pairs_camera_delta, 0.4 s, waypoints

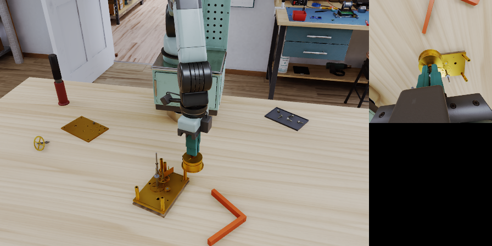R 24 73 884, 0 82 57, -41 52 -75, 7. Camera 719, 0 -83 -56

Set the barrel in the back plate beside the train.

position x=-82 y=+20 z=-38 rotation rx=-0.4 ry=-13.7 rz=-8.9 grip=-7
